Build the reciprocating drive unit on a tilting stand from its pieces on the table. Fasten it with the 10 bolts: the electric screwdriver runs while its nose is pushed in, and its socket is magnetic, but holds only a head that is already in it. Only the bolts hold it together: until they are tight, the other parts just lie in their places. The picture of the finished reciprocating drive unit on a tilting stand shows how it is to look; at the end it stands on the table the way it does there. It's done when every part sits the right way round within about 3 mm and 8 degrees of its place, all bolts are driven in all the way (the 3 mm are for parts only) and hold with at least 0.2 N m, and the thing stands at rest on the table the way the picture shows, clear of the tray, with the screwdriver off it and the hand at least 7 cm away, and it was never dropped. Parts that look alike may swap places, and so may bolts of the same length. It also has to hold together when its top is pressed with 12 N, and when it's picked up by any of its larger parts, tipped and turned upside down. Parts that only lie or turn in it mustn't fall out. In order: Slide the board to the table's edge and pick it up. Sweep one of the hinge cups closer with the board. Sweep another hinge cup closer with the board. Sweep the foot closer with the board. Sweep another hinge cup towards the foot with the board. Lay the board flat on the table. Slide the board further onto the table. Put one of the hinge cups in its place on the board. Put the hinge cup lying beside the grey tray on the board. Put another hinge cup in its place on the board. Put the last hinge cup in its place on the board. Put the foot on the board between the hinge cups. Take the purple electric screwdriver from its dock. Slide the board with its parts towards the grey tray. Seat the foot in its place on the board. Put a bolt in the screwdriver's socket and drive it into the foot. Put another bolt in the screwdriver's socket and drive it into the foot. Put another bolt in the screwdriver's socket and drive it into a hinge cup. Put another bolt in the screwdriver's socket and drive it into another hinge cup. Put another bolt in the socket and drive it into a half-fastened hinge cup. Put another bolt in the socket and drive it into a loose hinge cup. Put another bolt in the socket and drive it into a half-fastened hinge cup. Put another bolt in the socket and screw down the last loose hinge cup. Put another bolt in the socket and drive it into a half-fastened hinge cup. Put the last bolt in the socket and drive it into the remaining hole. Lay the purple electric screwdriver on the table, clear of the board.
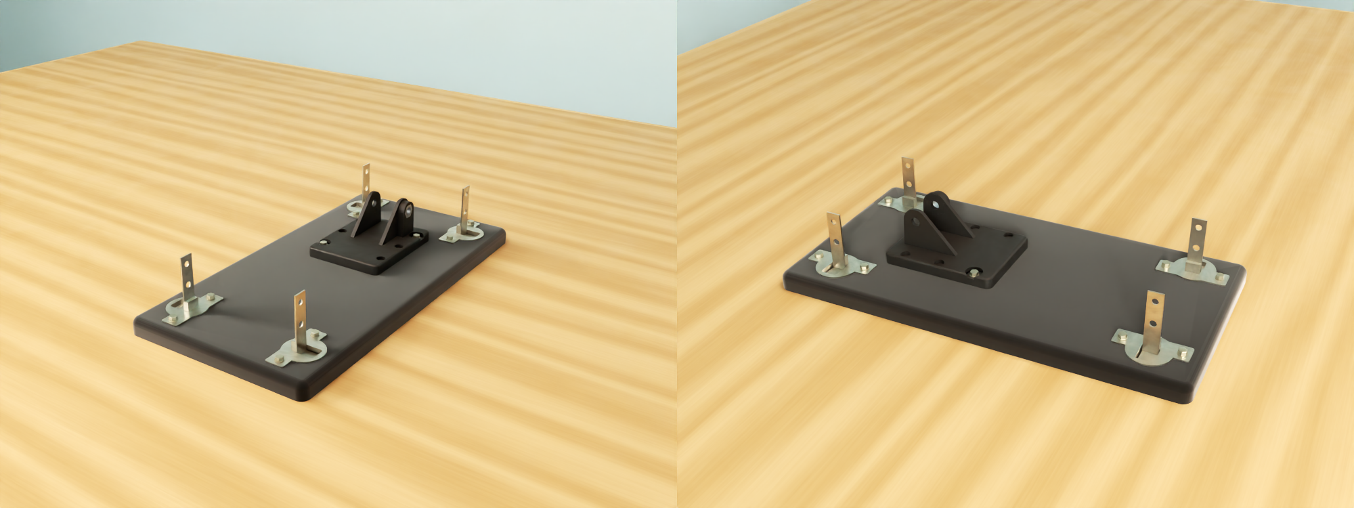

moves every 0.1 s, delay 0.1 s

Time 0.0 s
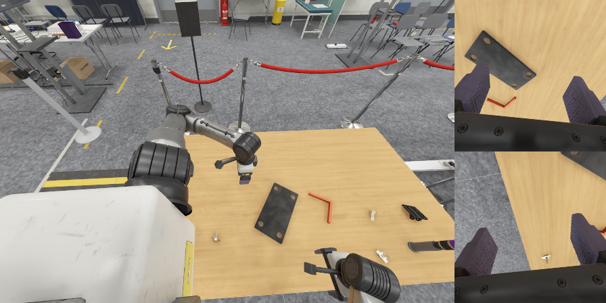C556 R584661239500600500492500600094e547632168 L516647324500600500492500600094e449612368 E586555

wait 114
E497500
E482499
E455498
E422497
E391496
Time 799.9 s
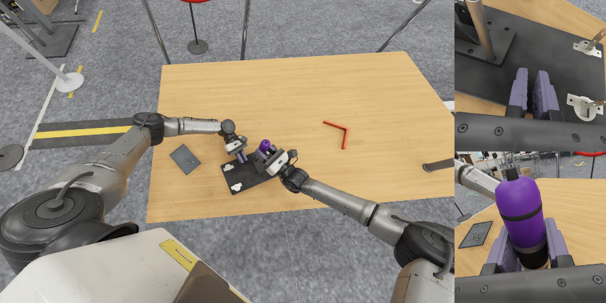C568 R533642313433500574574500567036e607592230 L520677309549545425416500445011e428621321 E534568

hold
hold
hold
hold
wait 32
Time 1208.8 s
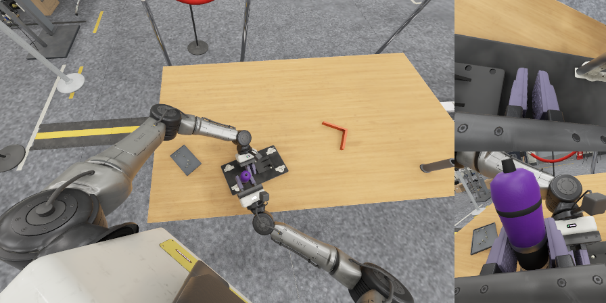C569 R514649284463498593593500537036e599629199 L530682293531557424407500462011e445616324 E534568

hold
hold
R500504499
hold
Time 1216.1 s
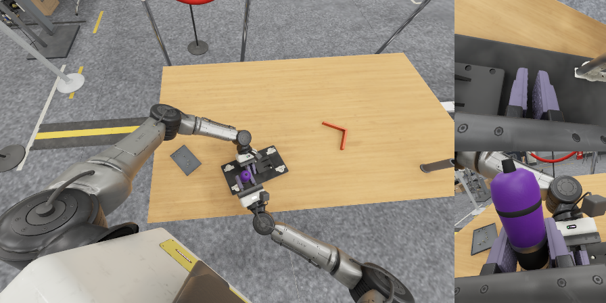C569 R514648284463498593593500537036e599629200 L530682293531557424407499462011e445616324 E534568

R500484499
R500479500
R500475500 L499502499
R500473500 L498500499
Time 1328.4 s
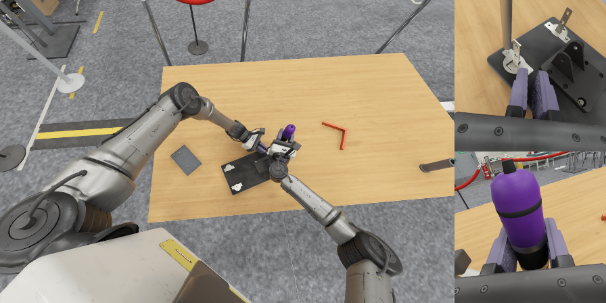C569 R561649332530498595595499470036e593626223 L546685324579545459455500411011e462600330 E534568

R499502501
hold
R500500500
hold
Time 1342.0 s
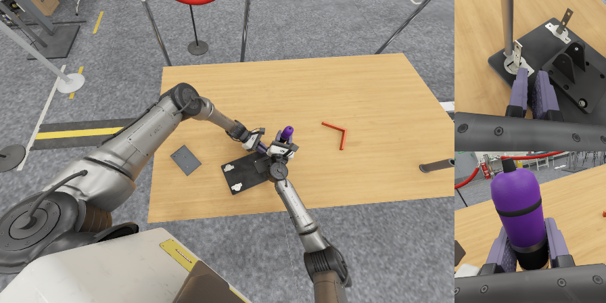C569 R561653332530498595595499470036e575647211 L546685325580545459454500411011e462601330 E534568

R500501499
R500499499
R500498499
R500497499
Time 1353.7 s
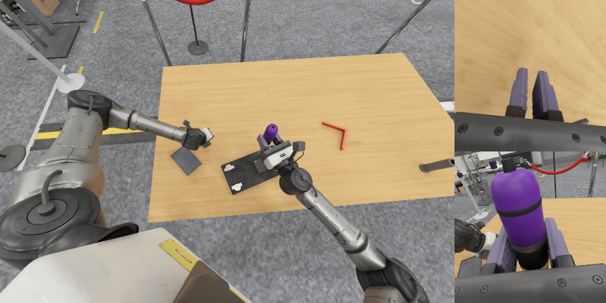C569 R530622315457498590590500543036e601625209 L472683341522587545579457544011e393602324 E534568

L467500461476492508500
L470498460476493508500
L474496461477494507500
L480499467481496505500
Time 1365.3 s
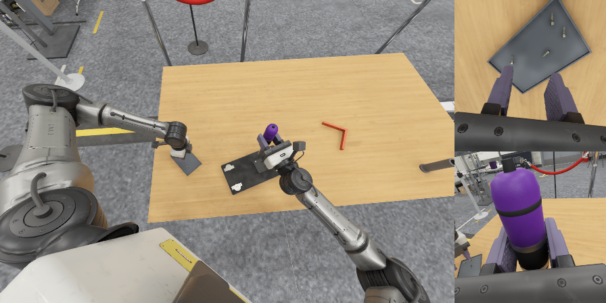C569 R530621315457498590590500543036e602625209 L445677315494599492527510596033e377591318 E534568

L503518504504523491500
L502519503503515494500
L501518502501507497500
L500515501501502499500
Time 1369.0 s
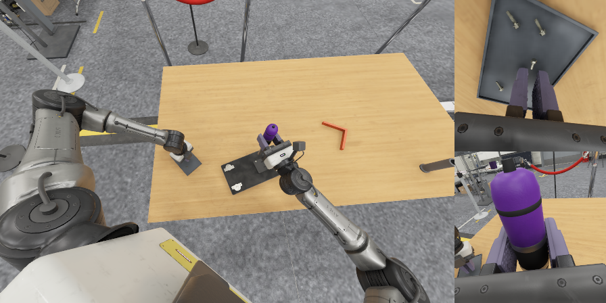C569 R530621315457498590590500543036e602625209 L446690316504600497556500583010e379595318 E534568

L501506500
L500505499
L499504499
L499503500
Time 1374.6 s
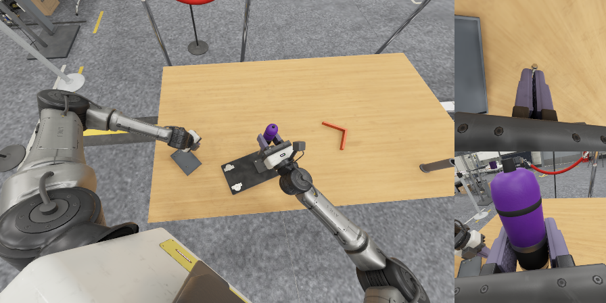C569 R530621315457498590590500543036e602625209 L461681336522590537571459557002e381597319 E534568

L544486524527522489500
L547484517527524490500
L549483510527525490500
L549483501527527490500
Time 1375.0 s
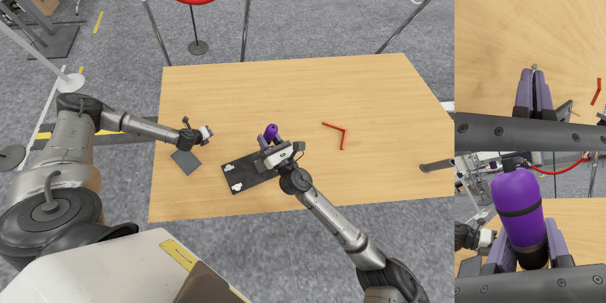C569 R530622315457498590590500543036e602625209 L482675347553562558573432504002e389604321 E534568

L548483492527529491500
L546485484527530493500
L544487477526531494500e516517500
L540491471526532496500
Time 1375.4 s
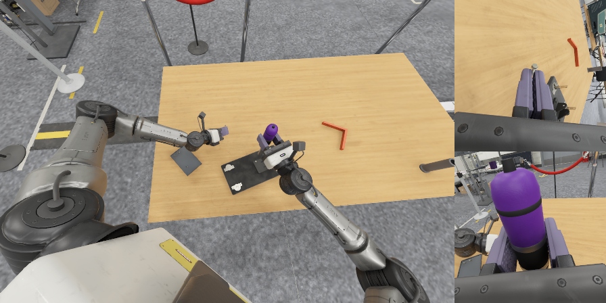C569 R530622315457498590590500543036e602625209 L500668344579535550558432455002e394611321 E534568

L536495466526532498500e519510503
L530500462526532499500e524501509
L526504461526532500500
L521508462525530501500
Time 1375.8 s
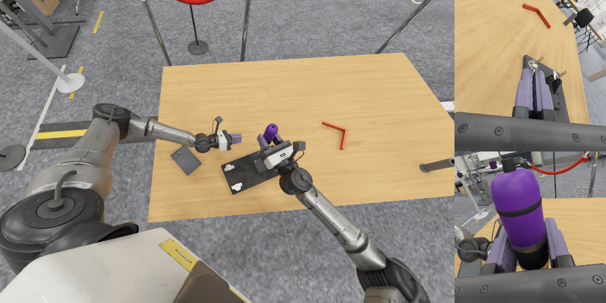C569 R530621315457498590590500543036e602625209 L517666328598517512518462409002e405614324 E534568

L517511465524528502500
L516511470521523502500
L517509478516517502500
L517505485510510502500
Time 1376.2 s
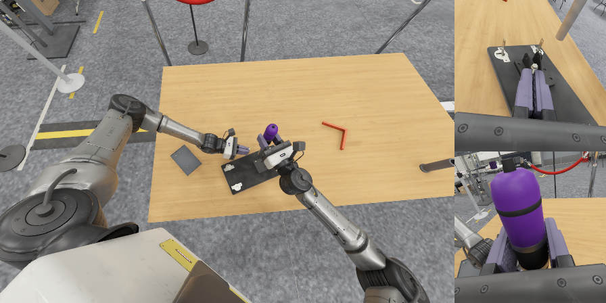C569 R530621315457498590590500543036e602625209 L524670315597520484486491401002e415611328 E534568

L516500492505504501500
L513497496
L510497498
L505498499
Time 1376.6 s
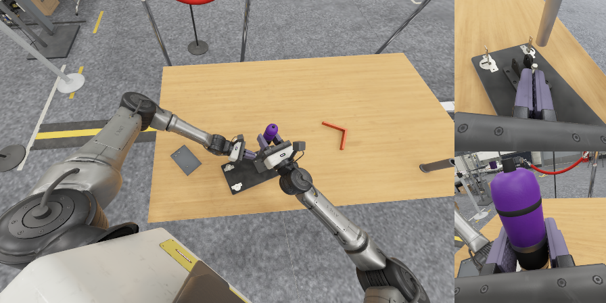C569 R530621315457498590590500543036e602625209 L530671311595523477477500403002e422611329 E534568

hold
hold
hold
hold
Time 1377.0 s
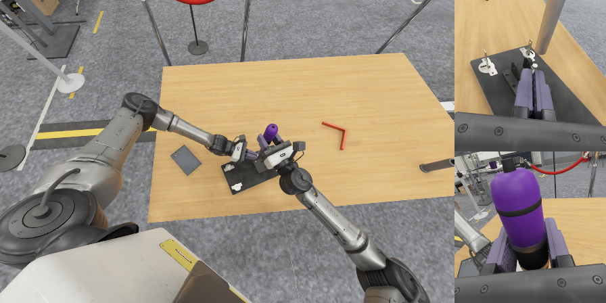C569 R530621315457498590590500543036e602625209 L532670310595523477477500403002e423611329 E534568

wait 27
R500500500
R499503501
R499505502
R499505502
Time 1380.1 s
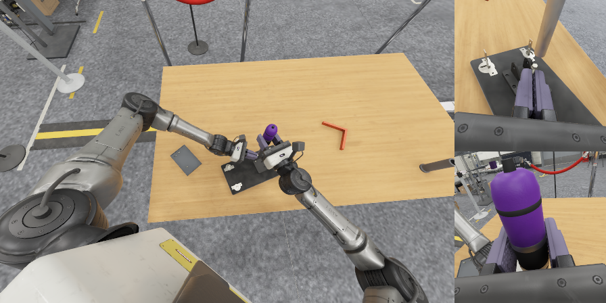C569 R530623315457498590590500543036e601625209 L532670310595523477477500403002e423611329 E534568

R499504501
R499504500
R499504500
R499503501
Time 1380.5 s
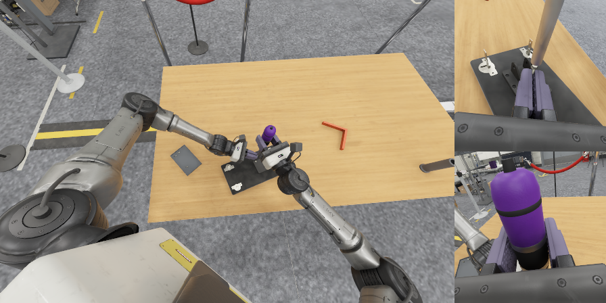C569 R530625315457498590590500543036e600627209 L532670310595523477477500403002e423611329 E534568

R500502501
R500501500
R500501500
R500502500
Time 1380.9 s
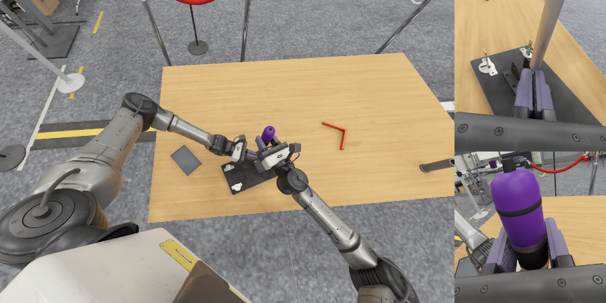C569 R529626315457498590590499543036e599628208 L532670311595523477477500403002e423611329 E534568

hold
R500499500 L500499500
hold
hold
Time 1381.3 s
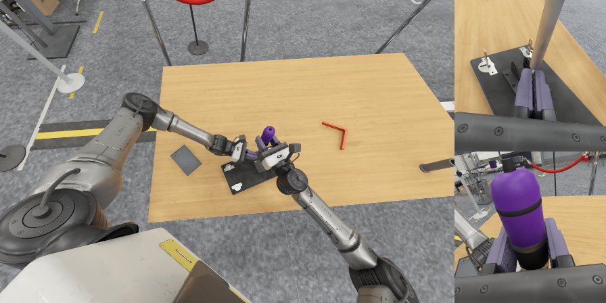C569 R529626315457498590590500543036e599629208 L532670310595523477477500403002e423612329 E534568

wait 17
R501500501
R501500500
R502500500
R501500499
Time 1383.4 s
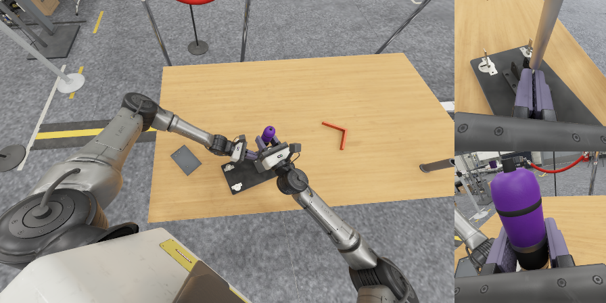C569 R530626315457498590590500543036e599629208 L532670310595523477477500403002e423612329 E534568

R501500499
hold
hold
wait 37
R501500501500502500500
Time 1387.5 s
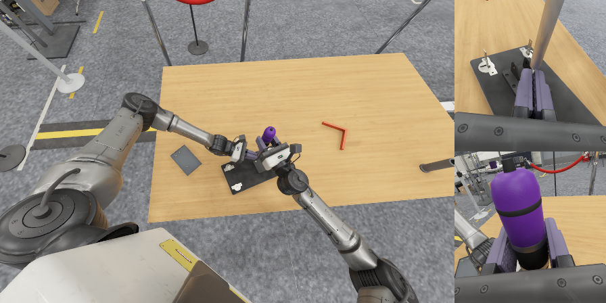C569 R530626315457498590590500543036e599629208 L532670310595523477477500403002e423612329 E534568

R503500501500510500500
R502500501500517499500
R502501501500519499500
R504501501500519500500
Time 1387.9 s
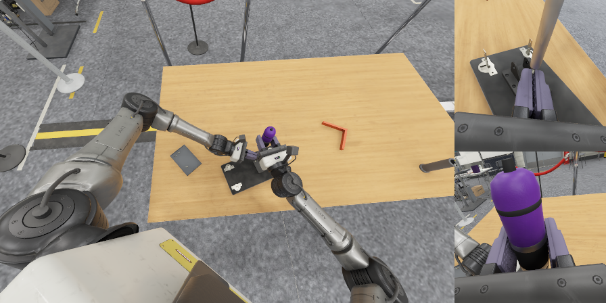C569 R531626315476498597597500524036e594634208 L531670310595523477477500403002e423612329 E534568

R505501501500519500500
R503500501500519499500
R503500501500519499500
R504500501500519500500
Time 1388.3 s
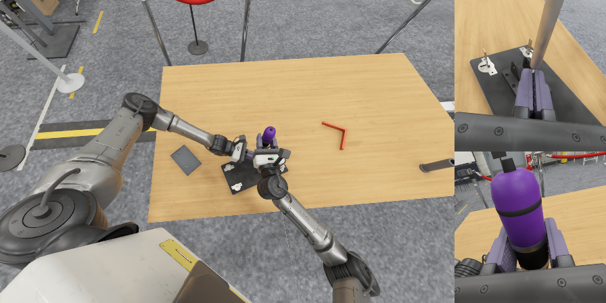C569 R532626316504498600600500496036e584642210 L532670310595524477477500403001e423612329 E534568

R504501500500520500500
R503500499500519499500
R504500498501519500500
R504500498501519500500 L500499501
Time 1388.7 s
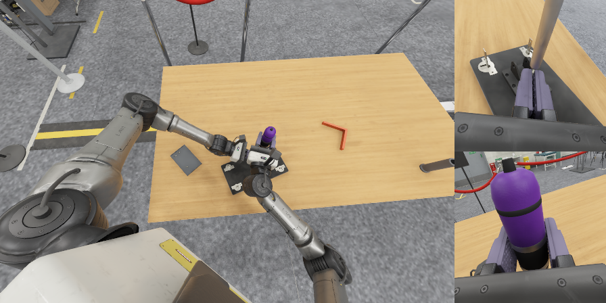C569 R534626316529498596596500471036e575647212 L532670310595524477477500403002e423612329 E534568

R503500499500519499500
R502500500499515499500
R501500501499503500500
R500500500500492500500
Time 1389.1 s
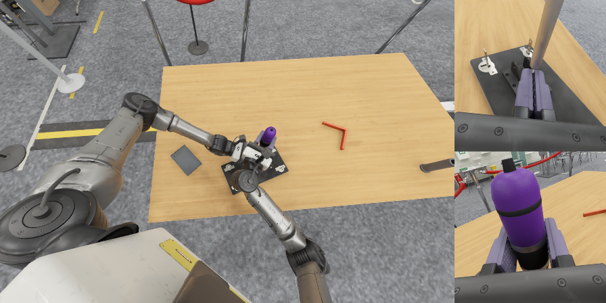C569 R535626315550498587587500450036e564651216 L531670311595524477477500403001e423611329 E534568

R499500500500490499500
R499500500500492499500
R498500501
hold
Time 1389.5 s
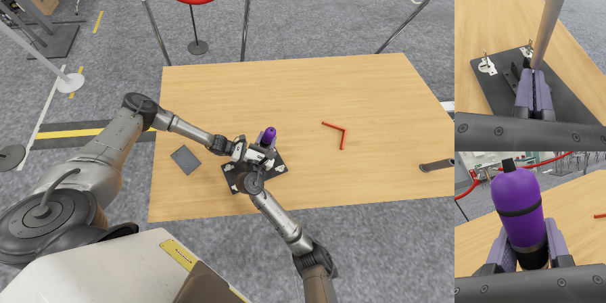C569 R535626315540498591592500460036e568650214 L531670311595524477477500403001e423611329 E534568

hold
hold
hold
hold
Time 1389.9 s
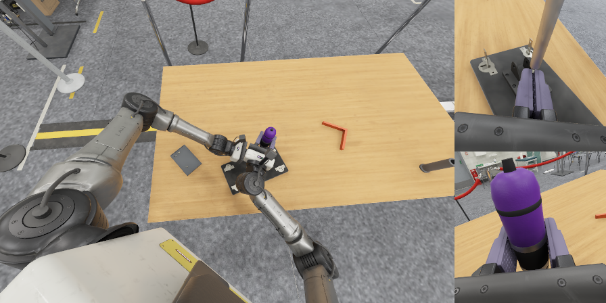C569 R535626315540498592592500460036e568650214 L532670311595523477477500403001e423611329 E534568

Re493505495
hold
hold
hold
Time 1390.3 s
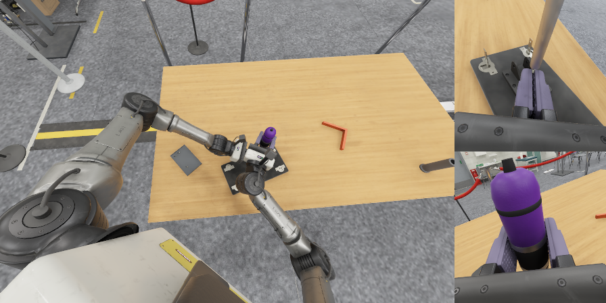C569 R534627315540498592592500460036e566651212 L531670310595523477477500403002e423612329 E534568

hold
hold
hold
hold
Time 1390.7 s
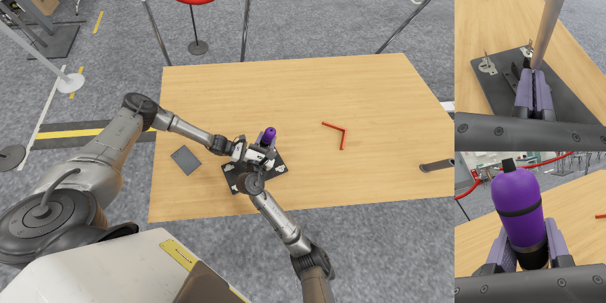C569 R534627315540498592592500460036e566651212 L532670311595523477477500403002e423612329 E534568

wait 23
L500500500500500500514
L500500500500500500509
hold
hold
R500499500500499500500
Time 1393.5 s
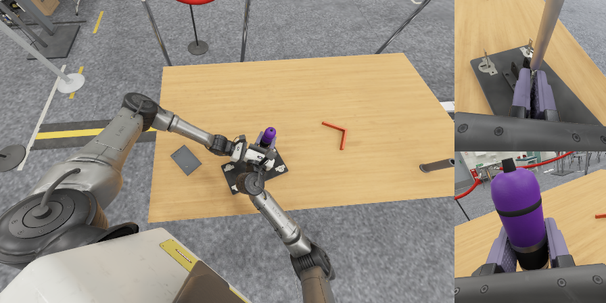C569 R535627315540498592592500460036e566651212 L532670310595523477477500403011e423612329 E534568

hold
R500499501500500500500
R500499501
hold
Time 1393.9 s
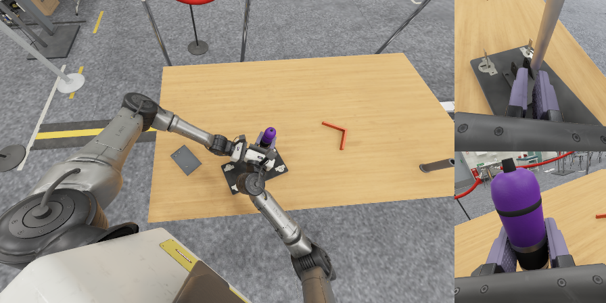C569 R535627315540498592592500460036e567651212 L532670310595523477477500403011e423612329 E534568

hold
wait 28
R500498500 L499500501
R500497500 L498501501
R502495501 L494501502
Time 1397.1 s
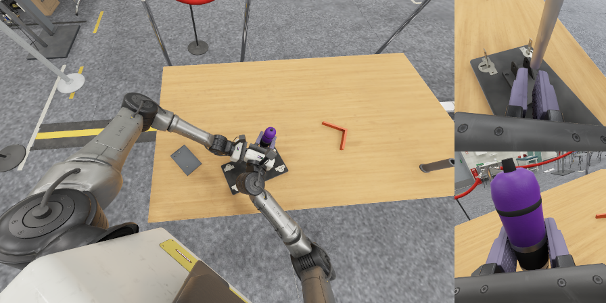C569 R535627315540498592592500460036e567651212 L531670311595523477477500403011e423611329 E534568

R504494503 L489502503
R509497506500499500500 L487502505500500501500
R514501510500497500500 L490503508501501503500
R520507514500496499500 L501503512502502506500
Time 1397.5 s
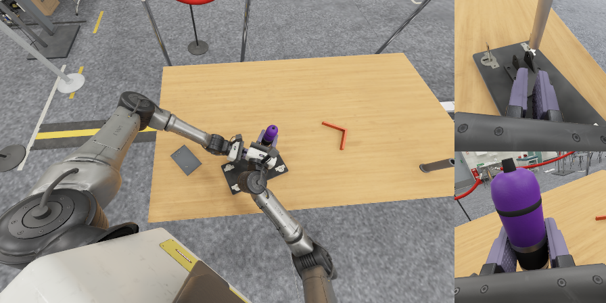C569 R537625317539498592592500461036e570650213 L527671312594525477477500403011e420609330 E534568

R526512519500496499500 L513503515502503510500
R528516519500496500500 L522505516503503512500
R526516517500496500500 L526508516503503511500
R520518512500496500500 L522513512503503509500
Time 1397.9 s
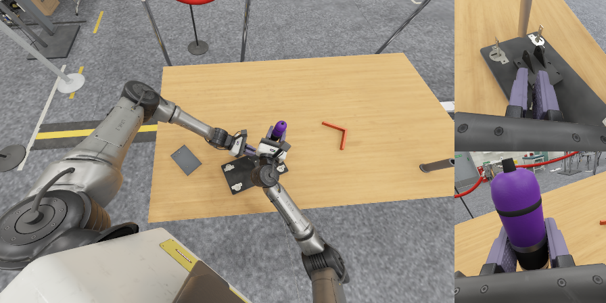C569 R548631325533498594594499467036e576646212 L533673319589539475473500404011e434600335 E534568

R513519508 L515518508502502507500
R506521504500499500500 L506521504
R501522501 L501520501
R499520500 L500517499
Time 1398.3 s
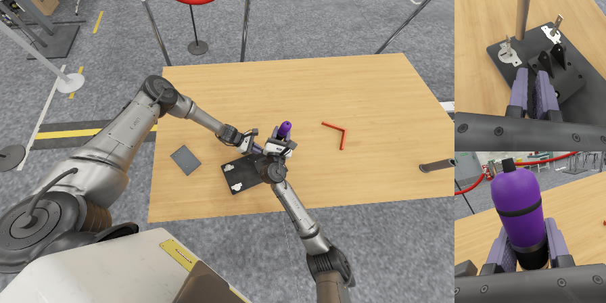C569 R553638328530497595595499470036e577646211 L538680322585546473470499404011e444600334 E534568

R499517501 L501512499
R500512501 L501507501
R499507501 L501505502
R499504501 L500505501
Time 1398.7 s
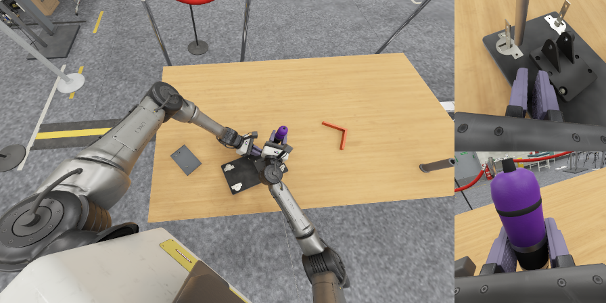C569 R552646328530497595595499470036e574648210 L539685321585546474471499404011e446604333 E534568

R500501500
hold
hold
hold
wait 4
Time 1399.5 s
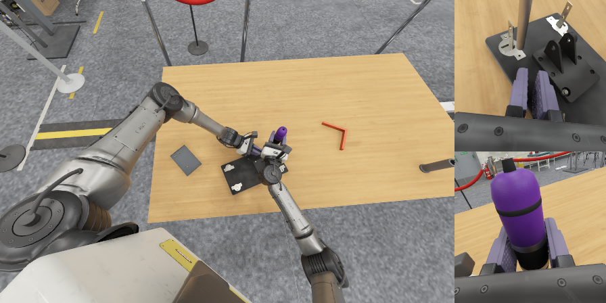C569 R552647328530497595595499470036e574649210 L539685322585545474471500404011e446604332 E534568

hold
hold
hold
hold
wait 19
